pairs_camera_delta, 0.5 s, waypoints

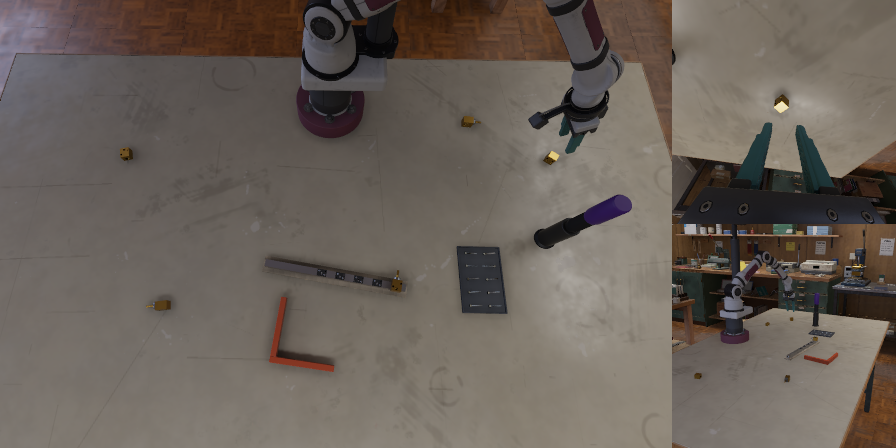R 526 -191 798, 39 24 89, -12 -94 31, 34. Camera 781, 1 -30 -95

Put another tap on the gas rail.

position x=+2 y=+13 z=+21 rotation rx=-3.5 ry=-17.1 rz=-29.9
